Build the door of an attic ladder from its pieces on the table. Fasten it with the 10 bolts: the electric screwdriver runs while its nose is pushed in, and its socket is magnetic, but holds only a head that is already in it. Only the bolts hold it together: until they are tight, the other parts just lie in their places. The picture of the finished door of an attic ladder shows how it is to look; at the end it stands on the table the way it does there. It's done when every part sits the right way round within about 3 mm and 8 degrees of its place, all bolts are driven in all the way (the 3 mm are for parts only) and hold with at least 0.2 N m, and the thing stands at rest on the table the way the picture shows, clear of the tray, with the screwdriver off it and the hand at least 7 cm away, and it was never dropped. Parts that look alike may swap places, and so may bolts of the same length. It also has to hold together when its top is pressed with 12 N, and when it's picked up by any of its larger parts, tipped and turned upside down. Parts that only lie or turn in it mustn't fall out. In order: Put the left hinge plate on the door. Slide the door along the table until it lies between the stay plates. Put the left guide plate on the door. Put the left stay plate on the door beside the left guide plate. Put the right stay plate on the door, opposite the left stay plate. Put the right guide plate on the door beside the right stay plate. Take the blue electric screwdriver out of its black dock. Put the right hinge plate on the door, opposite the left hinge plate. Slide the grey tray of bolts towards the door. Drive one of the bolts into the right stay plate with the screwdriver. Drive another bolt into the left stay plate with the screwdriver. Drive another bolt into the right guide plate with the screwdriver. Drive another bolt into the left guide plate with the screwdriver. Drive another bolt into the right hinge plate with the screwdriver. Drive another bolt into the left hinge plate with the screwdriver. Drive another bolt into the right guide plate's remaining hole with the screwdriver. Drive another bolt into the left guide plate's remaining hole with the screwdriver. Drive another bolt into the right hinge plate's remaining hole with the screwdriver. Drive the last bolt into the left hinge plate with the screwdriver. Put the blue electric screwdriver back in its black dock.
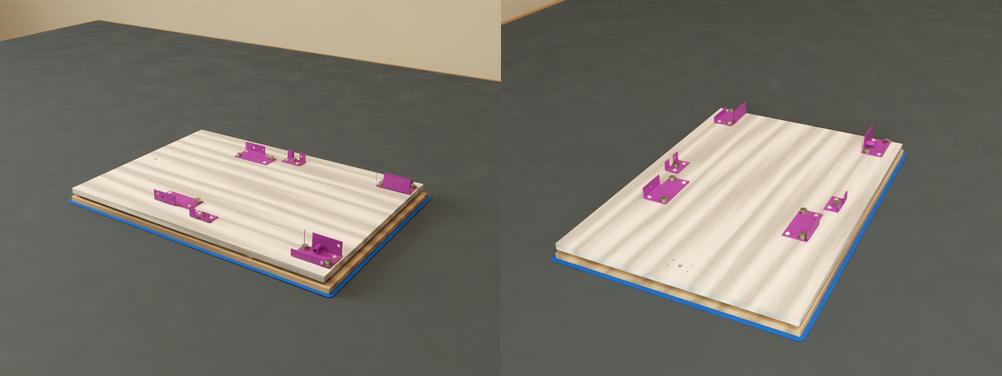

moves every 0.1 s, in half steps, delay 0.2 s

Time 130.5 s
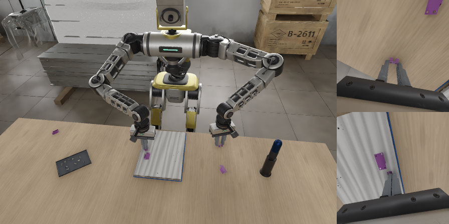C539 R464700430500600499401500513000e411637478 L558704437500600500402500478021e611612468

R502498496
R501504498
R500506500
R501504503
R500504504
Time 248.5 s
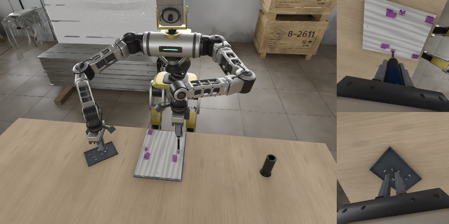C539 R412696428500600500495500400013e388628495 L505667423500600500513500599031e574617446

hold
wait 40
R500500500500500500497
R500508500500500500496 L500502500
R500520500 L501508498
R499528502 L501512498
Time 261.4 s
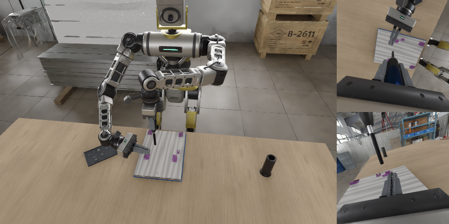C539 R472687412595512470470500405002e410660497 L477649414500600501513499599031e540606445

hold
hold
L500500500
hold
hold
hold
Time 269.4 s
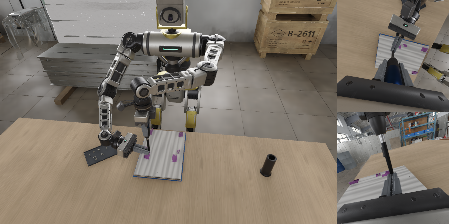C539 R472687412595512470470500405002e410660497 L472655411500600500513500599031e534608447

R500498500
hold
L500496500
hold
L500492500
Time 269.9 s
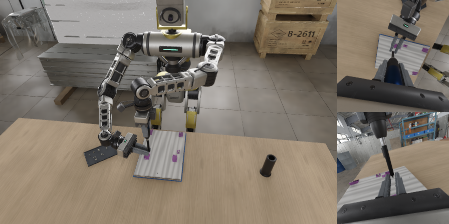C539 R472686411595512470470500405013e410660497 L472656411500600500513500599031e534608447

L500488500
L500482500
L500478500
L499480502
L497488501
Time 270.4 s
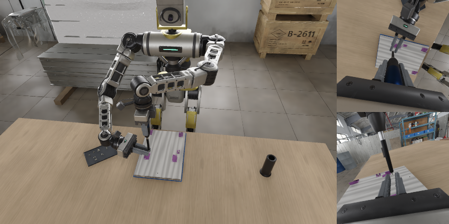C539 R472686411595512470470500405013e410660497 L472653411500600500513500599031e534607447

hold
L500498500
hold
hold
hold
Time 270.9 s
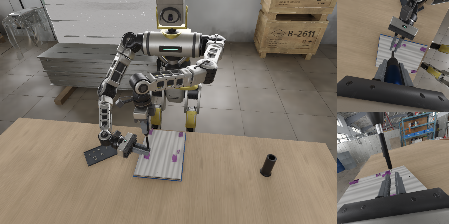C539 R472686411595512470470500405013e410660497 L471651412500600500513500599031e533606447

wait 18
R486500507 L494498515
R466500513 L487500536
R442502518518502504500 L478508560
R430504520542506508500 L471516577
R433506514567514512500e433454512 L476538566
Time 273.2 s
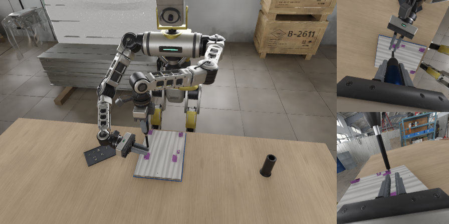C539 R469686413595512470470500405013e409660498 L470651415500600500513500599031e534606447

R444510508585522515500 L484562541
R450510504594530519500 L495566515
R452510505594538519500 L498550504
R450510509590546519500 L500528500
R452510510586554522500
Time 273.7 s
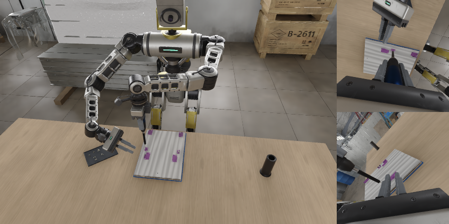C539 R453689416587541472453550427013e394648500 L465663428500600500513500599031e535613447

R452506510583560525500
R451506507578566525500
R448506508572572525500
R448506510564576528500
R446504509559580530500
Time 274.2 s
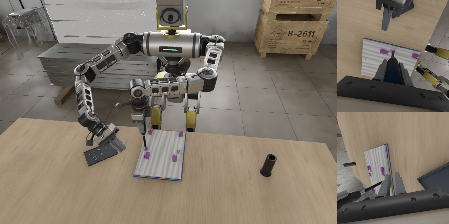C539 R440691419562575479424565509013e387631497 L465667428500600500513500599031e535615447

R448504508554582532500
R448504508546586535500
R450504509539590536500
R451504512528586536500
R452508510520578535500e517476477
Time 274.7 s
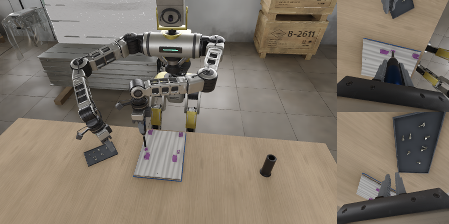C539 R426692421527596491450522584013e388620492 L465667428500600500513500599031e535615447

R464516508513554525500
R476526505506526511500 L500500500
R487524505
hold
hold
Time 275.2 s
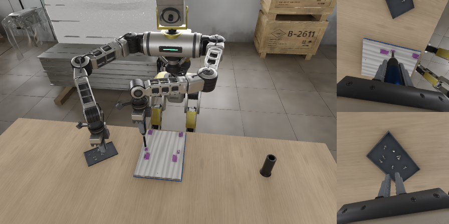C539 R415695423500600500501500600013e391617487 L465667428500600500513500599031e535615447

hold
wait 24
R500506500500502500497 L500500500
R500518500500510500508 L500506500
R500528500500514500500 L501510498
R500528500499510502497 L501512498
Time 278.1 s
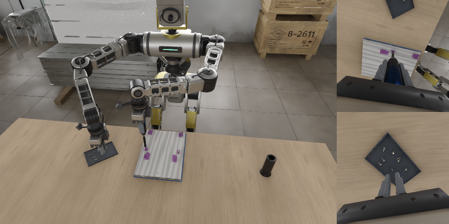C539 R414697424500600500502500600011e391617487 L465667428500600500513500599031e535615447

R500524500499506502500 L502510501
R500520500 L502508501
R500516500500502500503 L500506500
R500510500 L500506500
R499506502 L500508500
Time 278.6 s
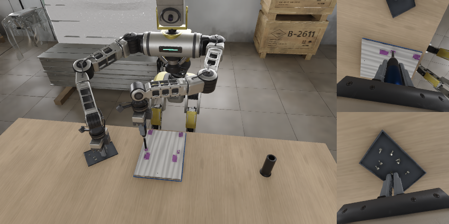C539 R414703424499600500510500600007e393621486 L466670428500600500513500599031e535616447

L500510500
L500510500
hold
hold
hold
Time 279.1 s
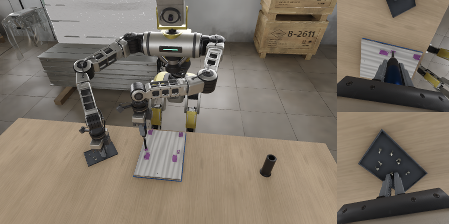C539 R414704423499600499510501599009e393621486 L466670428500600500513500599031e535617447

hold
hold
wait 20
L500508500
L500514500
L500516500
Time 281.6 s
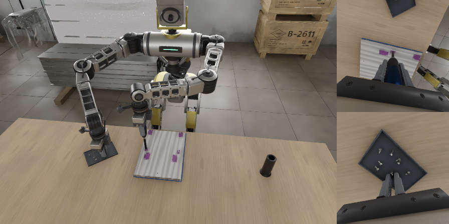C539 R414704423499600500510501599009e393621486 L466671428500600500513500599031e535617447

L500516500
L500516500
L500516500
L500518500
hold
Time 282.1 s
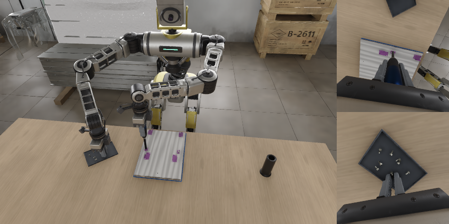C539 R414704423499600499510501599009e393621486 L466672428500600500513500599031e535618447

L500520500
hold
hold
hold
L502520501
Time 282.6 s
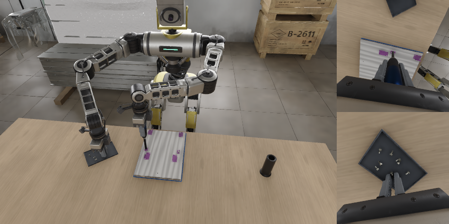C539 R414704423499600499510501599009e393621486 L466672428500600500513500599031e535618447

hold
hold
hold
hold
hold
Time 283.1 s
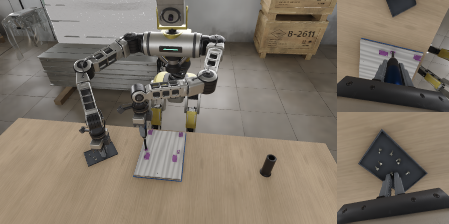C539 R414704423499600499510501599009e393621486 L466672428500600500513500599031e535618447

hold
hold
hold
hold
hold
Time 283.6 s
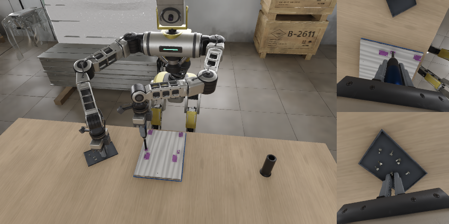C539 R414704423499600499510501599009e393621486 L466672428500600500513500599031e535618447

hold
hold
hold
hold
hold
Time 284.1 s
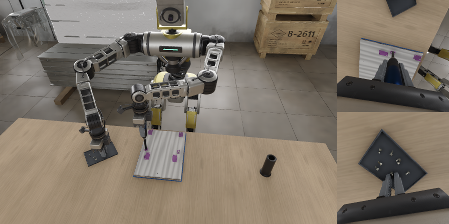C539 R414704423499600499510501599009e393621486 L466673428500600500513500599031e535618447

hold
L500516500
hold
hold
hold
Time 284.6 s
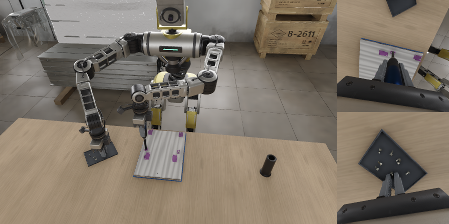C539 R414704423499600499510501599009e393621486 L466673428500600500513500599031e535618447

hold
hold
hold
hold
hold
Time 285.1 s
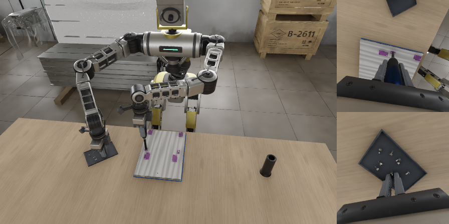C539 R414704423499600499510501599009e393621486 L466673428500600500513500599031e535618447

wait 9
R499506502500500500497 L500506500
L500490500
R499506497500500500497 L501472498
L501456498
L501432498
L500420500
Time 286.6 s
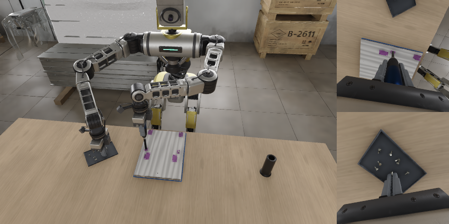C539 R414704424499600500510500599002e393621486 L466671428500600500513500599031e535617447

L504420486
R500506500500498500508 L512432462
R500496500 L519456441
R500478500 L522482433
R508454497499496497508 L521498442
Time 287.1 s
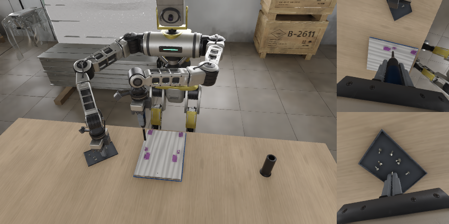C539 R414704423499600500510500600002e393621486 L467652425500600500513500599031e535607447

R519434495499488493500 L514508463
R533442495494466484500 L506510481
R542470494486436472500
R546492494476418465500
R549496493466412463500
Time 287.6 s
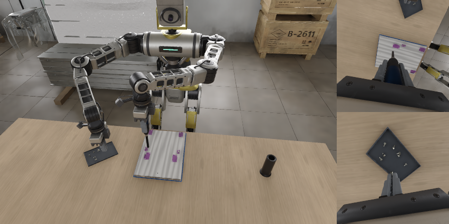C539 R418692423505600498498502600002e390616488 L471651412500600500513500599031e534605447

R549494493459412465500
R547494492453414467500
R547494492447418471500
R545494491440422472500
R543492491433426473500
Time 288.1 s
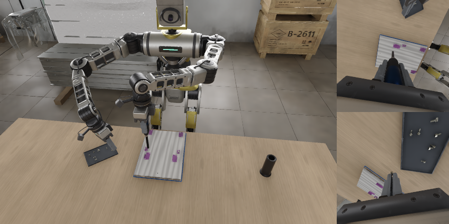C539 R431691421542590486435540565002e387623495 L471651412500600500513500599031e534605447

R543492491428432475500
R545492491423438477500
R547490492417442479500
R544490493415448480500
R544490495410454481500
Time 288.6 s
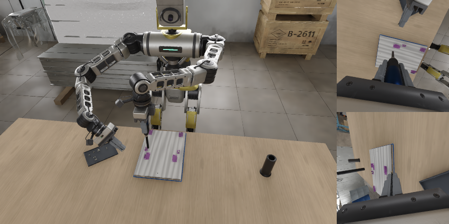C539 R443688418573564476432570481002e388636499 L471651412500600500513500599031e534605447

R542490494406462481500
R542490494402468484500
R546494494412478486500
R554500491430486489500
R556504487455492493500
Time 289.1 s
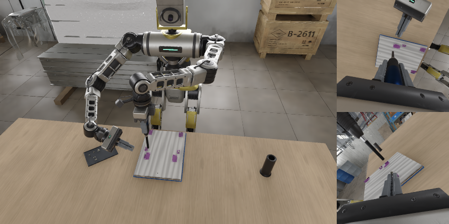C539 R454686416592528471463531413002e397652502 L471651412500600500513500599031e534605447

R545506487
R527506492496500500500
R512504497 L500498500
hold
hold
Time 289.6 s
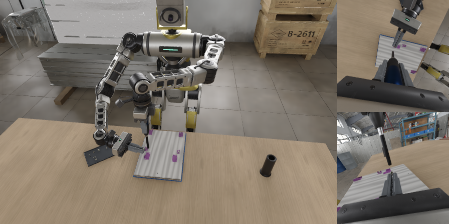C539 R466686413595512470470500405002e407659499 L471651412500600500513500599031e534605447

hold
hold
R504500500
R515500496
R522498494
R523498493
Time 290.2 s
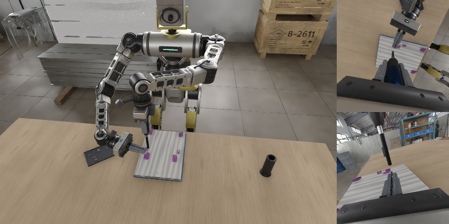C539 R467687413595512470470500405002e408660498 L471651412500600500513500599031e534605447

R518498495
hold
hold
hold
hold
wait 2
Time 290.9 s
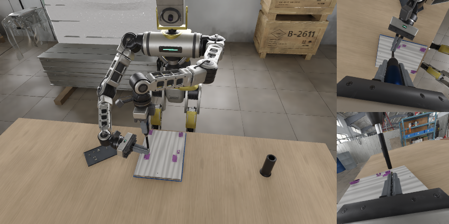C539 R471686412595512470470500405002e410660497 L471651412500600500513500599031e534605447

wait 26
L500502500
L501508498
L503510499
L503510499
L501508498
L501510498
L500512500
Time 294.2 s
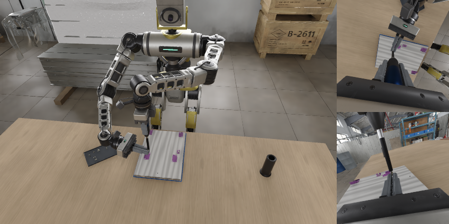C539 R471687412595512470470500405002e410660497 L471653412500600500513500599031e534606447

L500514500
R500494500498500499508 L501516498
L500514500
L502512501
R501492498
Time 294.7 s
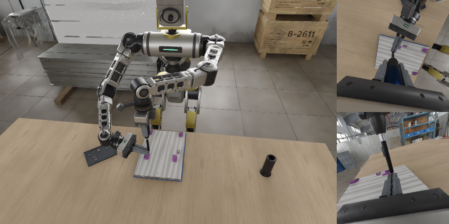C539 R471687412594513470470500405002e410660497 L471656412500600501513499599031e534608447

L502506501
L502500501
L500498500
L502498501
L502500501
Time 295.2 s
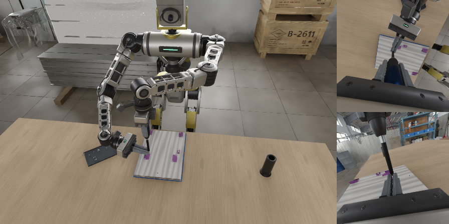C539 R471687412594513470470500405003e410660497 L471655412500600500513500599031e534608447

hold
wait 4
L500500500
R500500500501500498515
R500500500501500498511
hold
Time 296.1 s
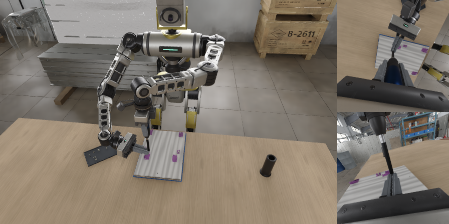C539 R471687412595513470470500405002e410660497 L472655412500600500513500599031e534607447

R499502502
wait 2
L499496502
L499490502
L500484500
L501480498
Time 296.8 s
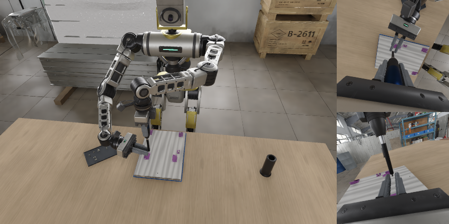C539 R471687412595512470470500405013e410660497 L472655412500600500513500599031e534607447

L500480500
L500486500
hold
hold
hold
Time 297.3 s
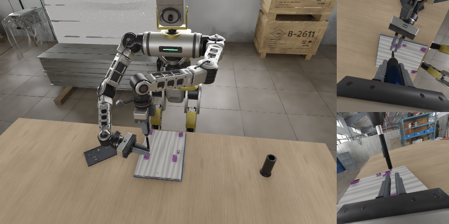C539 R471687412595512470470500405013e410660497 L472651412500600500513500599031e534605447

L499498502
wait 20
R485500504 L514500504
R465500511 L535500509
R443502516516502503500 L563500515e574516484
R429504517540506504500e445472515 L583500519
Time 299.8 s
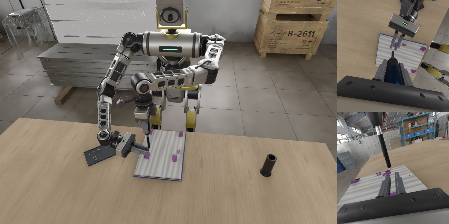C539 R469687412595512470470500405013e409660497 L473651412500600500513500599031e535606447

R431506513566512505500 L595506522e606518492
R441504505585520506500 L599514523
R450514504596526509500 L576542520
R447512501596534511500 L542562514
R445508502593540512500 L516564509
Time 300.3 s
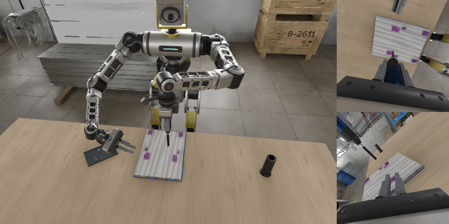C539 R453688416590532471459546421013e398651500 L496654417499600500513500599031e560610444

R446506505591546511500 L506550502
R448504504588554512500 L503526499
R447504505584558513500 L501510498
R446504505579562515500
R446506505576568516500
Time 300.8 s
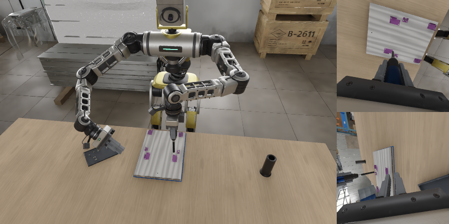C539 R439690417574563476436577500013e389637499 L500667419500600500513500599031e567617445

R444506504571572518500
R444504504566576520500
R444502504561580520500
R446502505556584522500
R444502504549588523500
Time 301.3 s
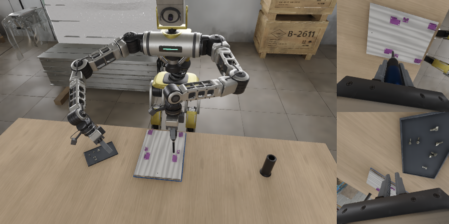C539 R424691418549585484455541580013e386625496 L500667419500600500513500599031e567617445

R444502504543590525500
R444502504538592528500
R444502504532592531500
R443504506524588530500
R447508507516580529500
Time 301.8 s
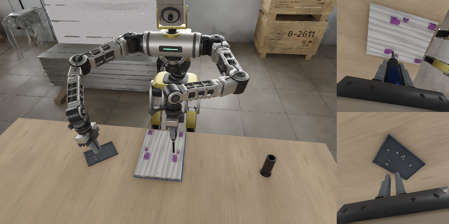C539 R409692419518598494528501596013e388616491 L500667418500600500513500599031e566617445

R460518507509554519500
R477526503505524509500
R489522500501506503500
R496510500
R500502500
